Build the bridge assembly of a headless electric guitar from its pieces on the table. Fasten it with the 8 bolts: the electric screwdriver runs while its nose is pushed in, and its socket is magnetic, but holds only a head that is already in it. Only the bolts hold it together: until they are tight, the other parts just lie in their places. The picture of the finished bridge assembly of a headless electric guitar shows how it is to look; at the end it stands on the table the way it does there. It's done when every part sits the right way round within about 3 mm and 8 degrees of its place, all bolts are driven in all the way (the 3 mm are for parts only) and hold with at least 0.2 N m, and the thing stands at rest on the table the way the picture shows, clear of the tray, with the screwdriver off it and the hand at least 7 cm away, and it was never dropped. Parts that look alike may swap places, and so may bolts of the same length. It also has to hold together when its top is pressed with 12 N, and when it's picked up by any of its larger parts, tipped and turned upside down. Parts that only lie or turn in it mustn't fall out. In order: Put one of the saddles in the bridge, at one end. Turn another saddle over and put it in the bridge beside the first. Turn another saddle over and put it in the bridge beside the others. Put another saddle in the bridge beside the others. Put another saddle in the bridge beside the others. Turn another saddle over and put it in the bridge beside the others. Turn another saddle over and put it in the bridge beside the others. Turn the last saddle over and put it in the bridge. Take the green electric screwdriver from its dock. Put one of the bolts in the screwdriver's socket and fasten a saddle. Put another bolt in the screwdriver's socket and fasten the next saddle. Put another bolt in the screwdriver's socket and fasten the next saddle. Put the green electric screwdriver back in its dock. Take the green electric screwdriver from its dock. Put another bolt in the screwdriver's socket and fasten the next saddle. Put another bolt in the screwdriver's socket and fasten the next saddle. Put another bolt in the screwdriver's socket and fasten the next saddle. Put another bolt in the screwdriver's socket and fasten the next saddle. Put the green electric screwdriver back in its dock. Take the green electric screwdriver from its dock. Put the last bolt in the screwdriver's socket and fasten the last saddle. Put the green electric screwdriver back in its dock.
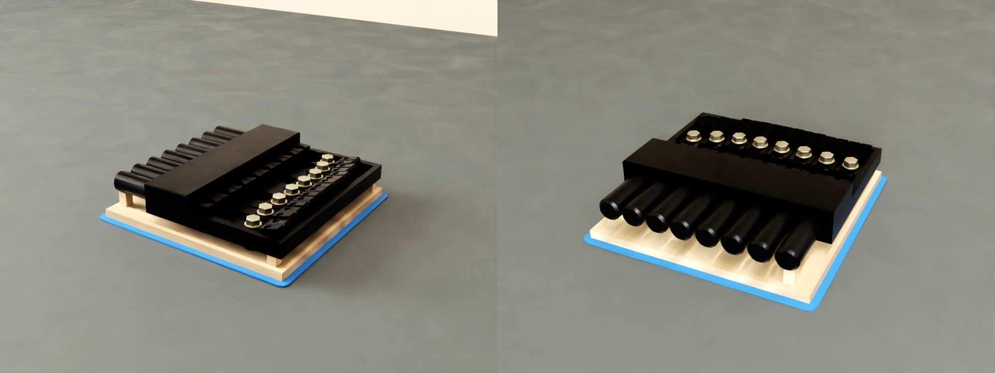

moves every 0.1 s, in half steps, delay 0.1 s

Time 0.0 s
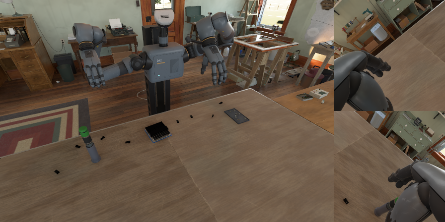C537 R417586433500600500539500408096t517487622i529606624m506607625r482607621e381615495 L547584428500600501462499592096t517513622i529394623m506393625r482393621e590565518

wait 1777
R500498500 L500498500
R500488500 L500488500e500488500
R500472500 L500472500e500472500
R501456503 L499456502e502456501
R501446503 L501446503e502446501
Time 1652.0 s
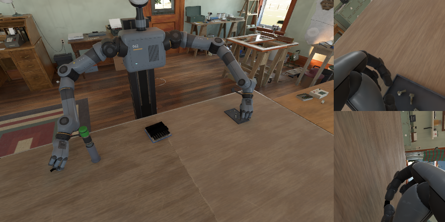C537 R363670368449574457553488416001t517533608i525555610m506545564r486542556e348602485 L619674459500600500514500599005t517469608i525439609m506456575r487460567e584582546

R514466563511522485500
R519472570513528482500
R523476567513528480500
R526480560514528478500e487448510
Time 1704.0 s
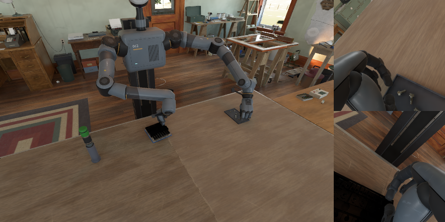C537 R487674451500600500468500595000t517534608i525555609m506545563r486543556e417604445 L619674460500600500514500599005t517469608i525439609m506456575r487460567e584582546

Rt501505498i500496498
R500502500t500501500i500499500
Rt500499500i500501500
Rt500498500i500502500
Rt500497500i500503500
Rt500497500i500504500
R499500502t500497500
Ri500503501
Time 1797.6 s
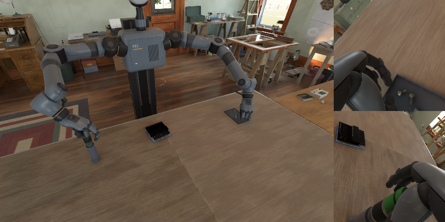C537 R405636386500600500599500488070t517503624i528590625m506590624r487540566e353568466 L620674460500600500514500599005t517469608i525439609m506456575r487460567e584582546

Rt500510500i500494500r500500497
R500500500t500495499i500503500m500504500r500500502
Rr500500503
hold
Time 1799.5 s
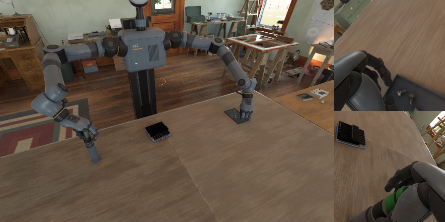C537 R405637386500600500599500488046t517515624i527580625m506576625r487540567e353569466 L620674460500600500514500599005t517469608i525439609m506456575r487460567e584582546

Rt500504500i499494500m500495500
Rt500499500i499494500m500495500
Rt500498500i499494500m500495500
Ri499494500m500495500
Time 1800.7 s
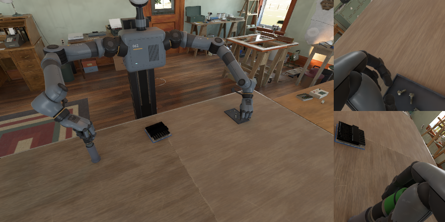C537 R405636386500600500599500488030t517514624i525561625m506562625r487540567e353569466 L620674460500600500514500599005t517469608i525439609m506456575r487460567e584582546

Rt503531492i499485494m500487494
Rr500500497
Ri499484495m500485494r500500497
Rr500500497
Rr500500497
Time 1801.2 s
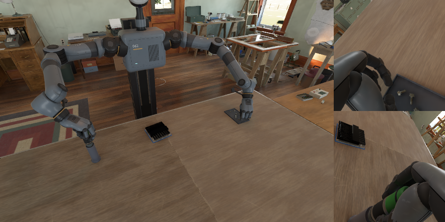C537 R405637386500600500599500488027t517518623i525561625m506562625r487540563e353569466 L620674460500600500514500599005t517469608i525439609m506456575r487460567e584582546

Ri499484494r500500497
hold
Rr500501498
Rr500501498
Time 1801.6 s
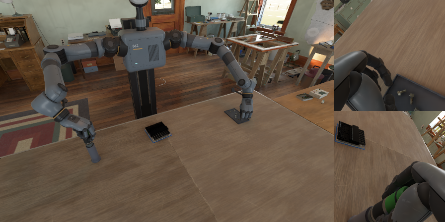C537 R405637386500600500599500488027t517518624i525560625m506561625r487541558e353569466 L620674460500600500514500599005t517469608i525439609m506456575r487460567e584582546

hold
Rr500501499
hold
Rr500501499
hold
hold
hold
Rm500485493
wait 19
Rt502529492
hold
hold
hold
hold
hold
hold
Rm500485492
hold
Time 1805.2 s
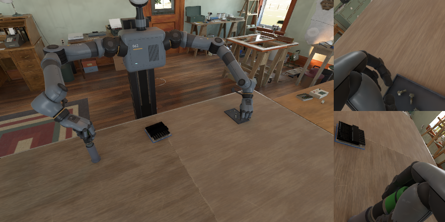C537 R405637386500600500599500488027t517518623i525560625m506561625r486542556e353569466 L620674460500600500514500599005t517469608i525439609m506456575r487460567e584582546

hold
Rm500485493
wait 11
Rt503530493
hold
hold
hold
Rt503530492
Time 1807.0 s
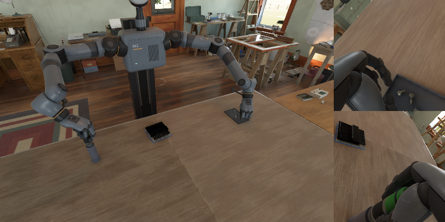C537 R405637386500600500599500488027t517517624i525560625m506561625r486542556e353569466 L620674460500600500514500599005t517469608i525439609m506456575r487460567e584582546

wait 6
R500496500
R500490500
R502474501
R501454503
R499430502
R502410501
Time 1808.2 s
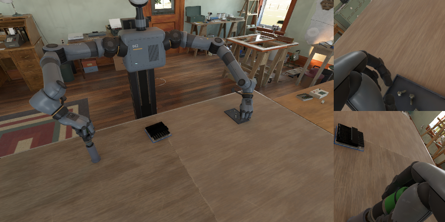C537 R405632386500600500599500488027t517517624i525560625m506561625r486542556e352567467 L619674459500600500514500599005t517469608i525439609m506456575r487460567e584582546

R503398499
R503398499
R501408498
R501426498
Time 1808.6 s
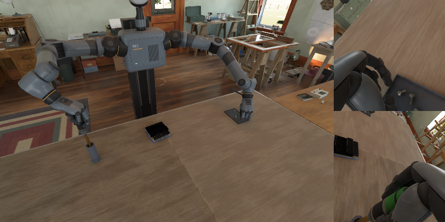C537 R405612386500600500599500488027t517517624i525560625m506561625r486542556e352561468 L620674459500600500514500599005t517469608i525439609m506456575r487460567e584582546

R509450504
R528474515500502500500
R553488528500506500500
R577490538500508500500
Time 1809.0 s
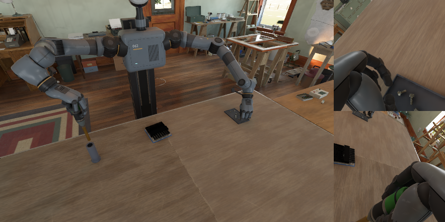C537 R408601387500600500599500488027t517517624i525560625m506561625r486542556e352558469 L619674459500600500514500599005t517469608i525439609m506456575r487460567e584582546

R593488546500508500500e499484506
R602488547500508500500
R602488545500510500500
R602488547500510500500
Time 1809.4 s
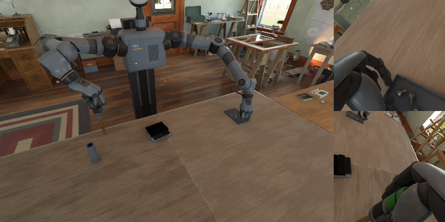C537 R426599396500600500598500482027t517517624i525560625m506561625r486542556e352556470 L620674460500600500514500599005t517469608i525439609m506456575r487460567e584582546

R598486546499508497500
R598488546499508497500
R595490547500508500500e525512467
R597492547500508500500
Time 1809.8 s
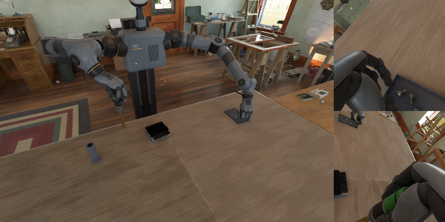C537 R448597405500600500597500475027t517517624i525560625m506561625r486542556e355558465 L619674460500600500514500599005t517469608i525439609m506456575r487460567e584582546

R597490547500510500500m500485492
R597490547501510498500
R594492548499508497500i499485494
R593492548498508499500
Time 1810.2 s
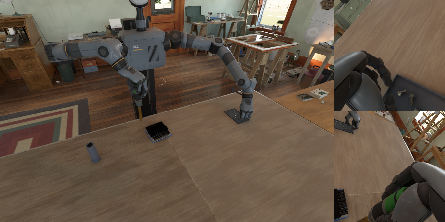C537 R469596415500600501595501469026t517517624i525560625m506561624r486542556e363562456 L620674459500600500514500599005t517469608i525439609m506456575r487460567e584582546

R595490547500510500500i499486495
R598490546500510500500
R598490546500508500500e585504457
R598490546499508497500
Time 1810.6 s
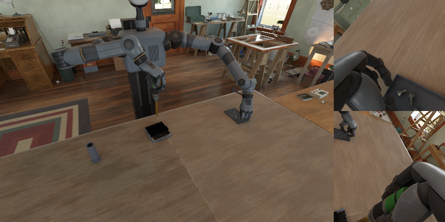C537 R489594425499600500593501462026t517517624i525560625m506561624r486542556e378566445 L619674459500600500514500599005t517469608i525439609m506456575r487460567e584582546

R597490547499508497500
R599492548500508500500
R592492543500508500500
R574494535498508499500
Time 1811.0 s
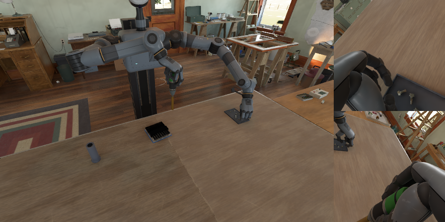C537 R511593435500600501590501457026t517517624i525560625m506561624r486542556e399566438 L619674460500600500514500599005t517469608i525439609m506456575r487460567e584582546

R547494523e549490498
R517494512
R501494503
hold
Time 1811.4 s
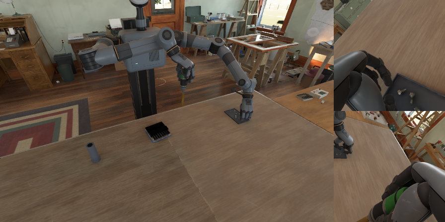C537 R522592440500600500588500453026t517517624i525560625m506561624r486542556e411565437 L620674460499600500514500599005t517469608i525439609m506456575r487460567e584582546

hold
hold
R499498502
hold
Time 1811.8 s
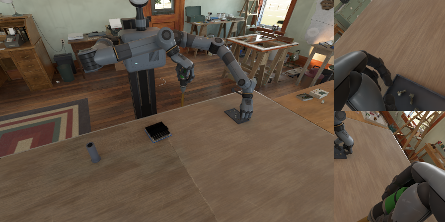C537 R522592440500600500589500454026t517517624i525560625m506561624r486542556e411565437 L620674459499600500514500599005t517469608i525439609m506456575r487460567e584582546

hold
hold
hold
hold
hold
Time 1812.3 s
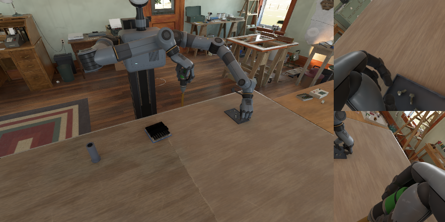C537 R522592440500600500589500454026t517517624i525560625m506561624r486542556e411565437 L620674460500600500514500599005t517469608i525439609m506456575r487460567e584582546

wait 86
Ri499487495
hold
hold
hold
hold
hold
hold
hold
hold
hold
hold
hold
hold
hold
hold
hold
hold
hold
hold
hold
hold
hold
hold
hold
hold
hold
hold
hold
hold
hold
hold
hold
hold
hold
hold
hold
hold
hold
Rt504530492
hold
hold
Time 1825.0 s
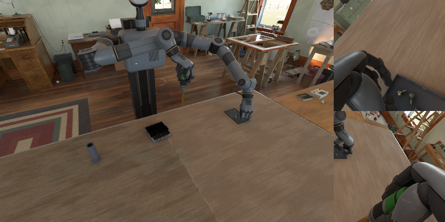C537 R522592440500600500589500454026t517517624i525560625m506561624r486542556e411565437 L620674460500600500514500599005t517469608i525439609m506456575r487460567e584582546

Rt502530492
hold
hold
hold
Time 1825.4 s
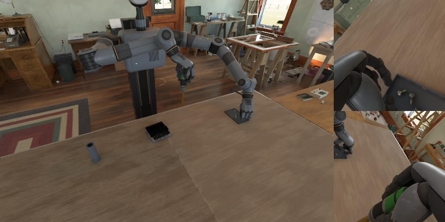C537 R522592440500600500589500454026t518517624i525560625m506561624r486542556e411565437 L620674460500600500514500599005t517469608i525439609m506456575r487460567e584582546

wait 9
Rt501530492
hold
hold
hold
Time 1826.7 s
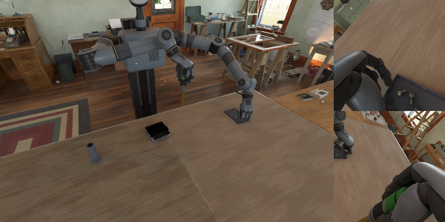C537 R522592440500600500589500454026t516517624i525560625m506561624r486542556e411565437 L620674460500600500514500599005t517469608i525439609m506456575r487460567e584582546

Rt503530492m500484492
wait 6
Rt504530492
hold
hold
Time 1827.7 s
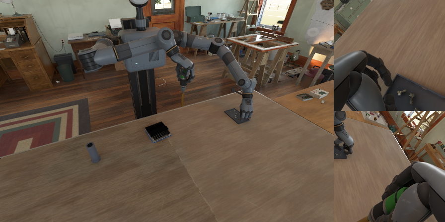C537 R522592440500600500589500454026t516518624i525560625m506561624r486542556e411565437 L620674460500600500514500599005t517469608i525439609m506456575r487460567e584582546

hold
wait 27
Ri499487496
hold
hold
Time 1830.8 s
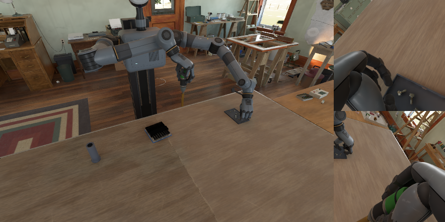C537 R522592440500600500589500454026t517518624i525560625m506561624r486542556e411565437 L620674460500600500514500599005t517469608i525439609m506456575r487460567e584582546

Rt502530492i499487495
hold
hold
hold
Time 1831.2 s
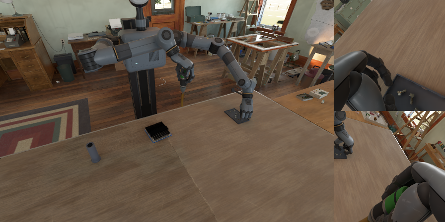C537 R522592440500600500589500454026t517518624i525560625m506561624r486542556e411565437 L620674460500600500514500599005t517469608i525439609m506456575r487460567e584582546

hold
Rt503530492
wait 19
Rt504530492
hold
hold
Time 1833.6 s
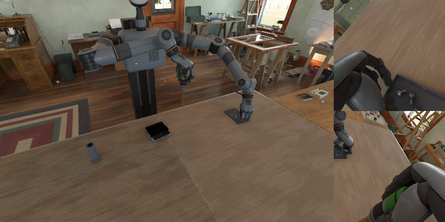C537 R522592440500600500589500454026t517518624i525560625m506561624r486542556e411565437 L620674460500600500514500599005t517469608i525439609m506456575r487460567e584582546

Rt503530492
hold
hold
Rt502530492
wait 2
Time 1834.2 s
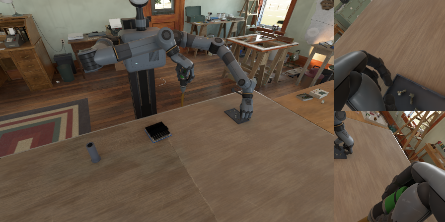C537 R522592440500600500589500454026t517518624i525560625m506561624r486542556e411565437 L620674460500600500514500599005t517469608i525439609m506456575r487460567e584582546

hold
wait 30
Rt502530492
hold
hold
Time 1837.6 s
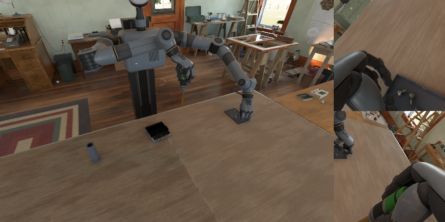C537 R522592440500600500589500454026t517518624i525560625m506561624r486542556e411565437 L620674460500600500514500599005t517469608i525439609m506456575r487460567e584582546

hold
hold
hold
hold
hold
hold
hold
hold
hold
hold
hold
hold
hold
hold
hold
hold
Rt503530492
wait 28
Rt504530492
hold
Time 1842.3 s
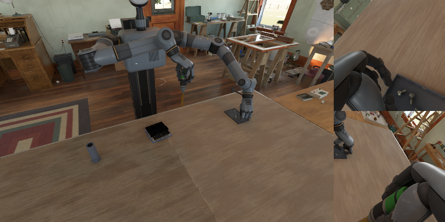C537 R522592440500600500589500454026t516518624i525560625m506561624r486542556e411565437 L620674460500600500514500599005t517469608i525439609m506456575r487460567e584582546

hold
Rt503530492
hold
Rt502530492
hold
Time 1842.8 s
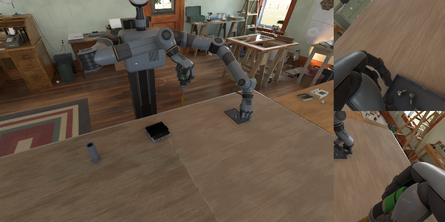C537 R522592440500600500589500454026t517518624i525560625m506561624r486542556e411565437 L620674460500600500514500599005t517469608i525439609m506456575r487460567e584582546

hold
hold
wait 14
Rt502530492
hold
